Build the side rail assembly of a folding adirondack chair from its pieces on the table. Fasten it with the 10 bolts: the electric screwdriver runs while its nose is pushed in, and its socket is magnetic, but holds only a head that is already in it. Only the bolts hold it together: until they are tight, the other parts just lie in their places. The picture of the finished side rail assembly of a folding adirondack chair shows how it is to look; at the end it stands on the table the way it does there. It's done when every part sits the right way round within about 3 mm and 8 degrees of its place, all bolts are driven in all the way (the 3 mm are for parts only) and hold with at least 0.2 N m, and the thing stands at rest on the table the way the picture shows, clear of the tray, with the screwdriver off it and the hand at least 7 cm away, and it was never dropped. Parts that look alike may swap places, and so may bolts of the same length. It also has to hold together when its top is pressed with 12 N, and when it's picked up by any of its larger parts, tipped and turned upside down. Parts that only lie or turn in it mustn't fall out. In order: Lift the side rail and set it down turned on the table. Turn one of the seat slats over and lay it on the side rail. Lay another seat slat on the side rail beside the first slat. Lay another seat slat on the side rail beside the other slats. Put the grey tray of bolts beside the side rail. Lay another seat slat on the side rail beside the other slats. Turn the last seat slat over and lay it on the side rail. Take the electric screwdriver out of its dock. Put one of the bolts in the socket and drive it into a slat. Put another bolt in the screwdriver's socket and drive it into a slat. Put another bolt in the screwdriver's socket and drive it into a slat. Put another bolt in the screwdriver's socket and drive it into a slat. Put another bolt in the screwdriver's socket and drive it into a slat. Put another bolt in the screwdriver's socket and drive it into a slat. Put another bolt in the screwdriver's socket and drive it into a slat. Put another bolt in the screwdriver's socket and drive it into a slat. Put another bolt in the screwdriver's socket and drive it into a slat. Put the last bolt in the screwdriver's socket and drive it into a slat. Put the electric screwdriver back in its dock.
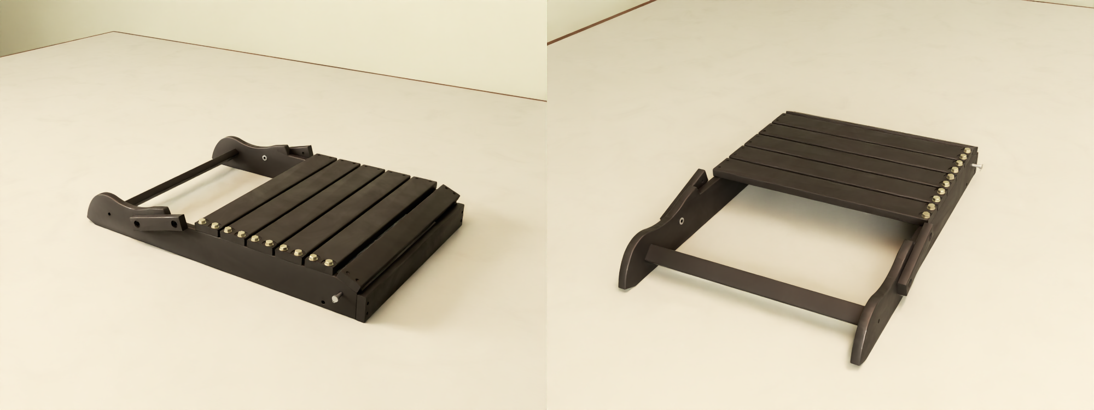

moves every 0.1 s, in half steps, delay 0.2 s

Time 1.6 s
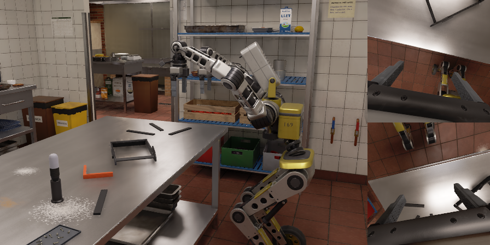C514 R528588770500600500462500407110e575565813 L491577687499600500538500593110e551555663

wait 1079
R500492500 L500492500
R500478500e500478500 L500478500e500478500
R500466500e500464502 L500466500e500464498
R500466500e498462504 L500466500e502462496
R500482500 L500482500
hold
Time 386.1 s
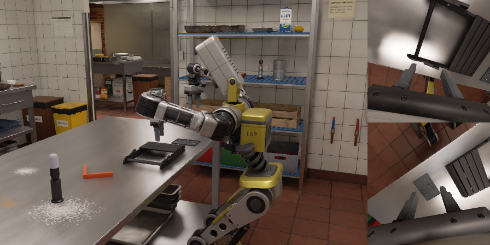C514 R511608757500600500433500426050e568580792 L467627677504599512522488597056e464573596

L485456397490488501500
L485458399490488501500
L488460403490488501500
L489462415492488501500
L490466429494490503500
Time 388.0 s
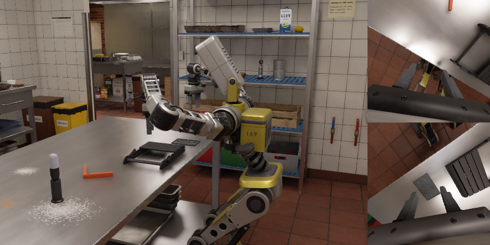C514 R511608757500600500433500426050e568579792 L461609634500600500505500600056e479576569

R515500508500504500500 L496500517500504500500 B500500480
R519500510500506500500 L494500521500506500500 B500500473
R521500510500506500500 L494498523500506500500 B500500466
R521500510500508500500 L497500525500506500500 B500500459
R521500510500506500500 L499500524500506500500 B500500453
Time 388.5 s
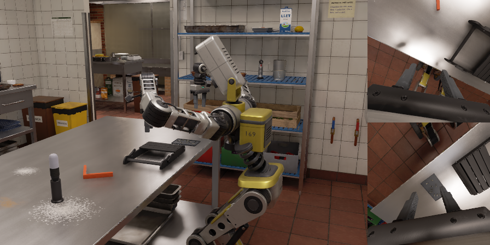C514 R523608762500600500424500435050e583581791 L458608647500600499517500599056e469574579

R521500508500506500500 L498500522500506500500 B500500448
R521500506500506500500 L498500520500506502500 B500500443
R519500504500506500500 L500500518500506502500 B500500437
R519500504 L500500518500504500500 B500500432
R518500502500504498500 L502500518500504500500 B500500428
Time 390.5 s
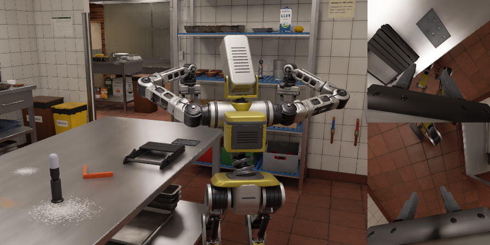C514 R640608737500600500412500547050e690585695 L510609756500600499598501520056e452571718

R491500509 L489500493 B500500436
R491500511500496500500 L487500493500496500500 B500500441
R489500513500496500500 L485500494500496500500 B500500447
R490500515500496500500 L483500494500494500500e486500485 B500500453
R490498515500494500500 L481500494500494500500 B500500459
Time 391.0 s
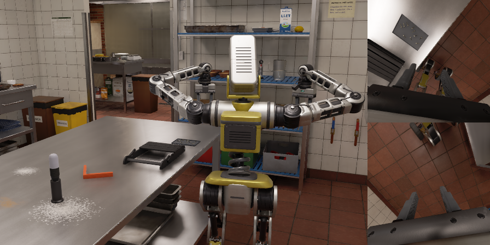C514 R653608720500600500423500564050e693584669 L529609765500600500600500500056e464572740

R490500517500494500500 L479500494500494500500 B500500465
R490500519500494500500 L479500494500494500500 B500500472
R488500519500494500500 L479500494500494500500 B500500478
R488500519500494500500 L477500494500494500500 B500500485
R488500521500494500500e496486519 L477500494500494500500 B500500493
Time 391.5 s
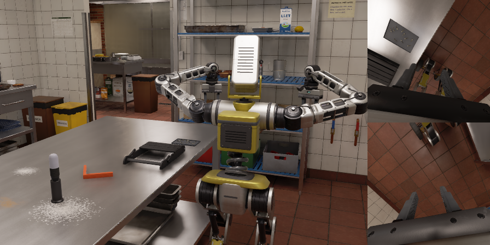C514 R657608714500600500428500569050e692582658 L536609767500600500600500494056e470574748

R488500521500494500500 L477500492500494500500 B498500498
R490500517500494500500 L479500494500494500500 B494500500
R493500511 L485500496 B489500500
R494498505500498500500 L492498497 B483500500
B477500500
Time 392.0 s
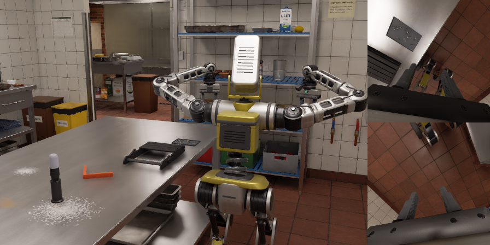C514 R654608715500600500425500566050e690580659 L531609764500600500600500497056e466576745

B471500500
B466500500
R500500500 B461500500
B456500500
B452500500
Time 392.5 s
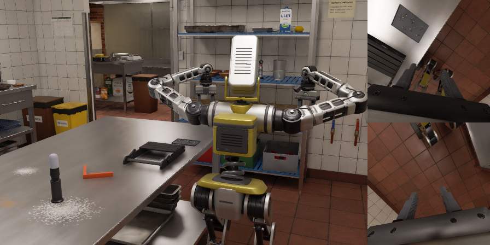C514 R648608701500600500425500566050e684579644 L525608749500600500600500497056e460576730

B448500500
B443500500
B439500500
B436500500
B434500500
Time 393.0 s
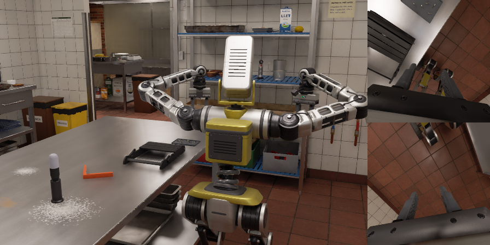C514 R638608674500600500425500566050e674579618 L515608722500600500600500497056e449576703

B431500500
B428500500
B426500500
B426500500
B425500500
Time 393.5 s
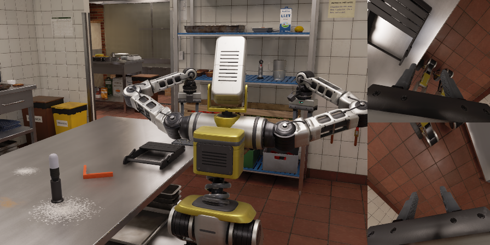C514 R624608639500600500425500566050e660579583 L501608687500600500600500497056e435576668

B425500500
B424500500
B425500500
B426500500
B427500501
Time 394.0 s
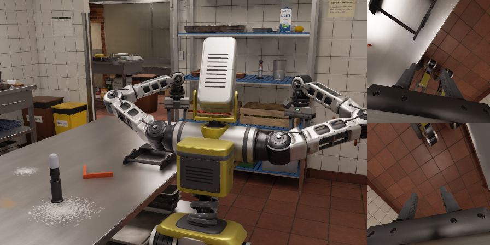C514 R609608602500600500425500566050e645579545 L486608650500600500600500497056e421576631

B429500501
B431500500
B434500499
B437500500
B441500500
